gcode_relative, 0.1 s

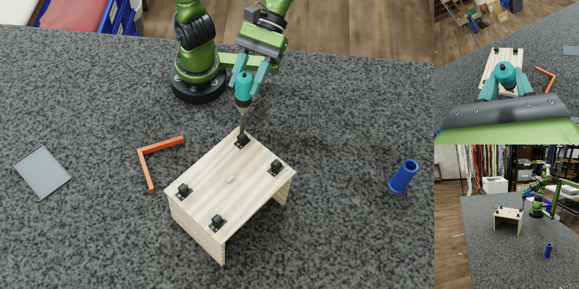R 276 156 345, 76 -27 -59, -34 -94 -1, 37. Camera 894 192 1108, -52 -8 -85, -13 99 -1

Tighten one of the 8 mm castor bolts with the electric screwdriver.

G91 G1 X-0.1 Y-0.7 Z2.2 A0.2 B0.0 C0.3 S27.3
